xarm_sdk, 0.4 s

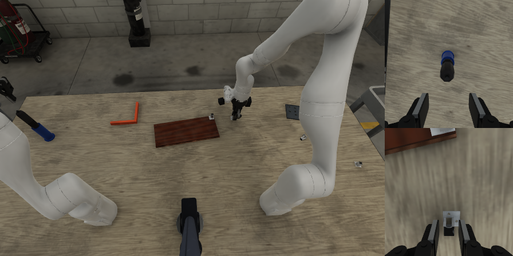R 486 -252 37, 0 0 -100, 100 -9 0, 25. L 419 667 286, 0 0 -100, 22 -98 0, 51. Camera -90 -4 813, 55 -3 -84, -5 -100 0
right.set_servo_cartesian([486.1, -251.9, 37.3, 179.9, 0.1, 84.9])
right.set_gripper_position(247)
left.set_servo_cartesian([418.7, 667.1, 286.0, 179.9, 0.1, 12.5])
left.set_gripper_position(505)

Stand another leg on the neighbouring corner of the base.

right.set_servo_cartesian([486.0, -251.9, 34.7, 180.0, 0.0, 84.9])
left.set_servo_cartesian([418.7, 667.2, 286.1, 179.9, 0.1, 12.5])
